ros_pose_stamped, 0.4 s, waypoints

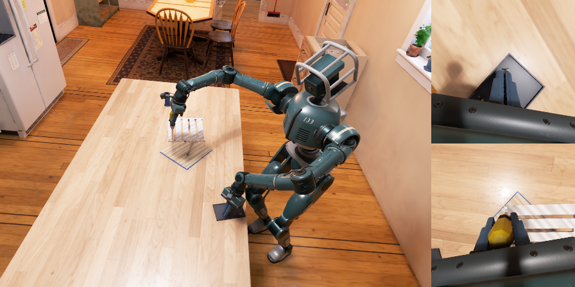R 620 -389 268, 29 -6 -96, -18 -98 0, 28. L 539 102 26, 42 11 -90, 27 -96 0, 2. Base. Camera 1070 781 1180, -41 -65 -64, -88 47 9
right_pose: {position: {x: 0.6203, y: -0.3892, z: 0.2677}, orientation: {x: 0.985, y: -0.088, z: 0.148, w: 0.015}}
right_gripper: {position: 0.0275}
left_pose: {position: {x: 0.5388, y: 0.1022, z: 0.0259}, orientation: {x: -0.966, y: -0.131, z: -0.222, w: 0.029}}
left_gripper: {position: 0.0017}
base: {forward: 0.0000, left: 0.0000, turn_left: 0.000}

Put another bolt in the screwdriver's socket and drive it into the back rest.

right_pose: {position: {x: 0.6204, y: -0.3893, z: 0.2616}, orientation: {x: 0.985, y: -0.093, z: 0.145, w: 0.009}}
right_gripper: {position: 0.0145}
left_pose: {position: {x: 0.5387, y: 0.0857, z: 0.0621}, orientation: {x: -0.957, y: -0.223, z: -0.184, w: -0.019}}
left_gripper: {position: 0.0000}
base: {forward: -0.0001, left: -0.0002, turn_left: 0.000}
